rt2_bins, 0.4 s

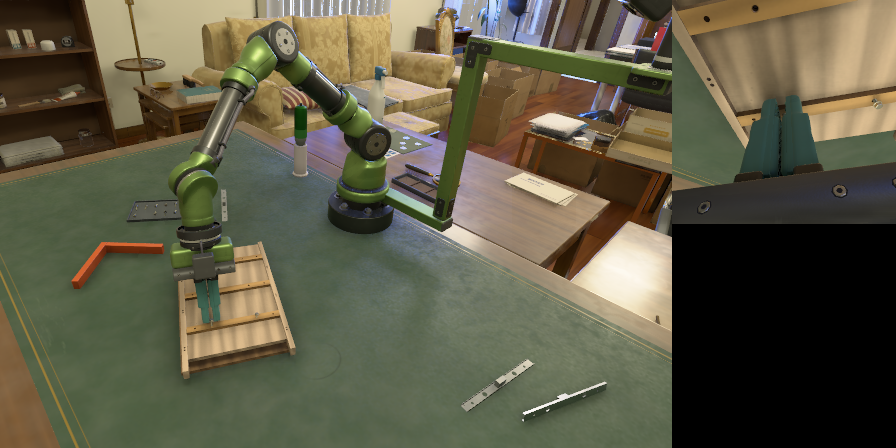R 492 117 812, 13 27 -95, -91 42 0, 6. Camera 721 629 1331, -60 -60 -53, -73 69 5

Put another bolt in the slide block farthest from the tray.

0 128 128 129 128 128 128 198
